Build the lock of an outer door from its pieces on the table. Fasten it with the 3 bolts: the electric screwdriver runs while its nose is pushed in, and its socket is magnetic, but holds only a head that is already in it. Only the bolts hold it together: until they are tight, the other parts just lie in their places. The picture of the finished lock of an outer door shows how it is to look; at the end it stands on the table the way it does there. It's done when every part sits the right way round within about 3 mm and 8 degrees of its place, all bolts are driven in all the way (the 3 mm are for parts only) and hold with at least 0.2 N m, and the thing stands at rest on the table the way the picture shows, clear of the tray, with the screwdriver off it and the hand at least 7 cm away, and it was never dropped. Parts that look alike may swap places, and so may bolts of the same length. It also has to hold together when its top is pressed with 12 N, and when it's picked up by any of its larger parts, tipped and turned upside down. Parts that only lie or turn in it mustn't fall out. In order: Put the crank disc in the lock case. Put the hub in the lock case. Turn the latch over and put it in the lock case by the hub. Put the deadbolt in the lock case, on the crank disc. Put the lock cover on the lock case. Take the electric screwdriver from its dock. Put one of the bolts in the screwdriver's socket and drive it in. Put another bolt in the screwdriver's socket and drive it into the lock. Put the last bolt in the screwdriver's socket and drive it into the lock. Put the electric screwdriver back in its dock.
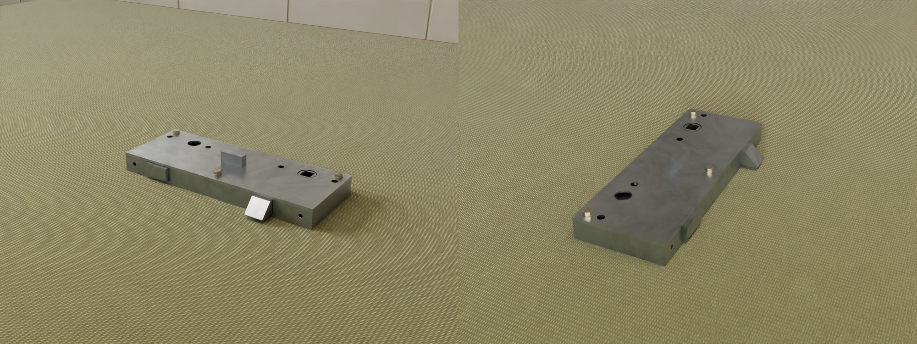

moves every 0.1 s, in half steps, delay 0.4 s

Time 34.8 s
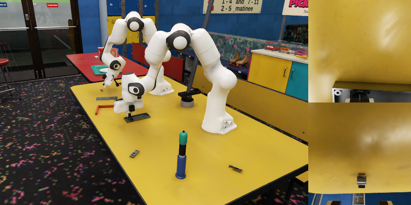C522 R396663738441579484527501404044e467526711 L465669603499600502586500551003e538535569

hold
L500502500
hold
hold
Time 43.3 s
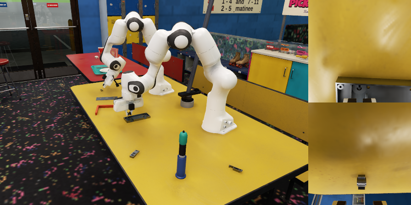C522 R396664738441579484527501404025e467526710 L464666603499600502586500551008e540533569

R492510498
R493508496
hold
R497502501
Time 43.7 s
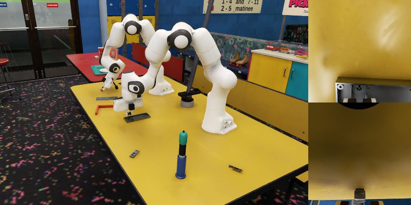C522 R394669737441579482528499404024e462531707 L464666603499600502586500551008e540533569

R497502501
hold
R498504499
hold
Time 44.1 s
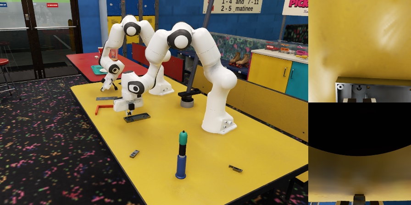C522 R393671736441579482528499404024e461533706 L464666603499600502586500551008e540533569

hold
hold
hold
hold
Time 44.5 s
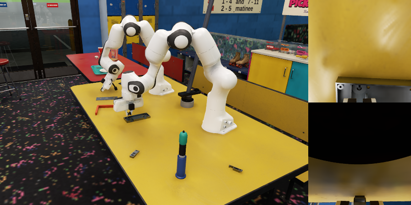C522 R392671736441579482528499404024e460533706 L464666603499600502586500551008e540533569

R500500500500500500476
hold
hold
hold
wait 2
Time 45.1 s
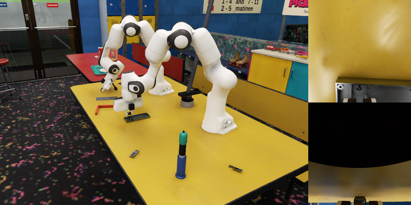C522 R392671736441579482528499404015e460533706 L464666603499600502586500551008e540533569

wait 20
R500496500 L500496500
R500492500 L500490500
R500482500 L500482500
R500474500 L500476500503498499500
R502464497503496499500 L502468501510496499500
R506462490506488499500 L503462502517492499500
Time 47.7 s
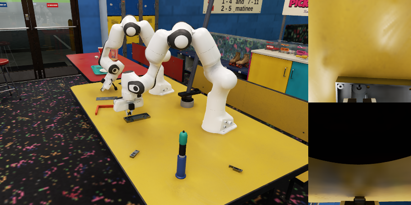C522 R392671736441579482528500404014e460533706 L464665603499600502586500551008e540533569

R512464481509478496500 L507462504525486497500
R517468475512466496500 L507466507536482494540
R526474465518452494500 L509468508545478492540
R533480454520442494500 L511470509550476488540
